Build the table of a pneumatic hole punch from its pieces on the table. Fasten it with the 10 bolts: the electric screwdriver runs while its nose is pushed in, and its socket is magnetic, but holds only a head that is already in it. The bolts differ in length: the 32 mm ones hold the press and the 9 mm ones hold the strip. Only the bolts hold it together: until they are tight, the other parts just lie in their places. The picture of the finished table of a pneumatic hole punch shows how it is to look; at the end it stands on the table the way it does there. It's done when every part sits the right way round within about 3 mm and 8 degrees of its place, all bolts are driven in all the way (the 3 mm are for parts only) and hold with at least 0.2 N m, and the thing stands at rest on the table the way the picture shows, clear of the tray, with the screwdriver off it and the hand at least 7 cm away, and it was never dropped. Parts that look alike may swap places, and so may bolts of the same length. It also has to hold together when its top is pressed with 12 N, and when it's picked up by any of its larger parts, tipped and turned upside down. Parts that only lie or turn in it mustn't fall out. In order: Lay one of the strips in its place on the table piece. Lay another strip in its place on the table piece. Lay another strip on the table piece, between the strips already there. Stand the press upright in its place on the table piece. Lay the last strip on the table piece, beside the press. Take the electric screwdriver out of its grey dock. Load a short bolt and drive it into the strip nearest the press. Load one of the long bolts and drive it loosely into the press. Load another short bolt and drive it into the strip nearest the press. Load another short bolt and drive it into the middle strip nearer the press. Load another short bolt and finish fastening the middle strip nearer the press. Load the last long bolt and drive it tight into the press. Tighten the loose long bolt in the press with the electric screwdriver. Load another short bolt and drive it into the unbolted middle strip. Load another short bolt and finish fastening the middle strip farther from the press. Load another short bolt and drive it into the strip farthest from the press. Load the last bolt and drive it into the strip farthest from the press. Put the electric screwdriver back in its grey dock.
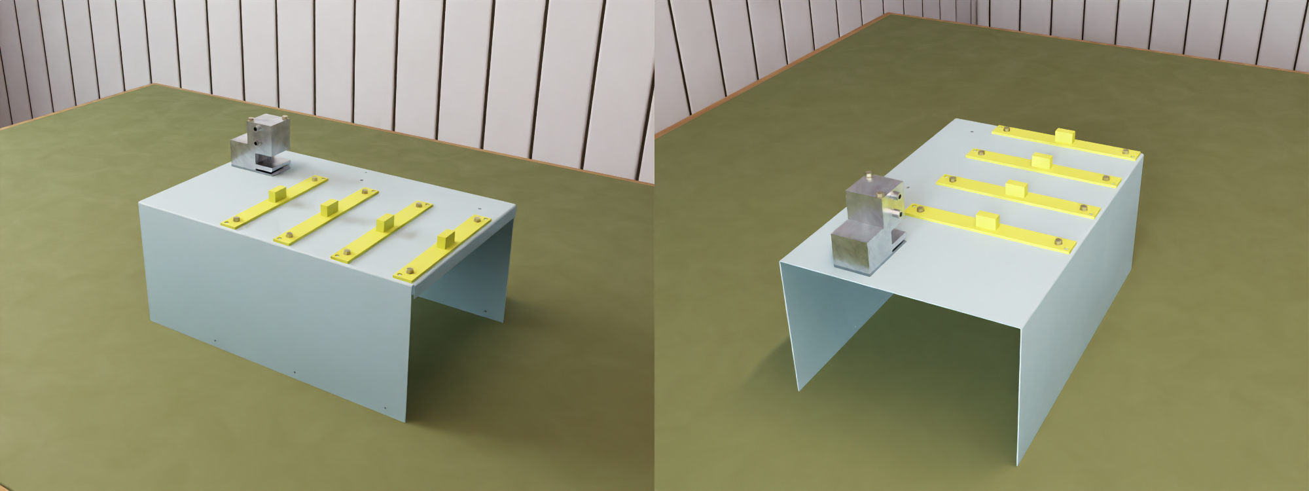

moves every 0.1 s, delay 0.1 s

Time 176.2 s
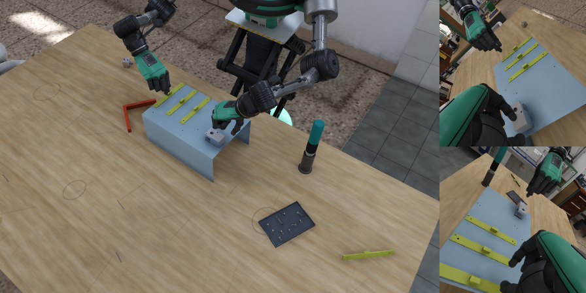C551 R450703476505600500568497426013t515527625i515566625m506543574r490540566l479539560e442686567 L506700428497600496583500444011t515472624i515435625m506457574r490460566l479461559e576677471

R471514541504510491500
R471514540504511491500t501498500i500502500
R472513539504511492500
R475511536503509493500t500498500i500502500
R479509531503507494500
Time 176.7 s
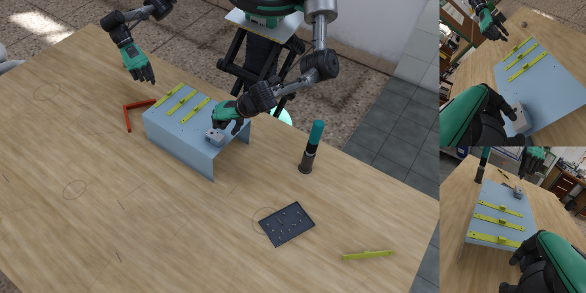C551 R436710497520598503551492415017t515524625i515569625m506543574r490540566l479539560e437692588 L506700428497600496583500444011t515472624i515435625m506457574r490460566l479461559e576677471

R480509529503507494500i500502500
R479509531503508494500t500499500
R477511535503509493500t500498500i500502500
R474514539503510492500
R473515540504510492500t500498500
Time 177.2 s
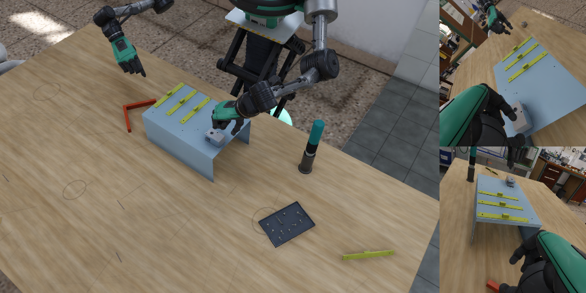C551 R425715514532595503537491408020t515523625i516571625m506543574r490540566l479539560e436694603 L506700428497600496583500444011t515472624i515435625m506457574r490460566l479461559e576677471

R474514537504509493500
R476511532503508494500t500498500i499501500
R478510529503507494500t500499500
R478510530503508494500t500498500i500502500
R475512535503509493500i500502500
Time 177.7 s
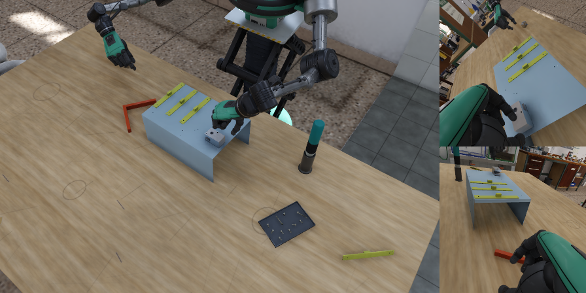C551 R413721532544590502521492403023t515521625i515573625m506543574r490540566l479539560e437694617 L506700428497600496583500444011t515472624i515435625m506457574r490460566l479461559e576677471

R472513540503510492500t500498500i500502500
R470513542503510492500
R470513543504510492500t500498500i500502500
R471515543504511492500
R474516542504510492500t500498500i500502500
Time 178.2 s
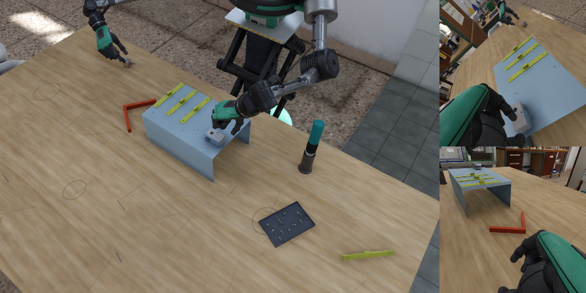C551 R399728553556583497502495400026t515518625i515575625m506543574r490540566l479539560e438691625 L506700428497600496583500444011t515472624i515435625m506457574r490460566l479461559e576677471

R476517540503509493500
R480516531503507494500
R487516518502504497500
R494512507501502499500
hold
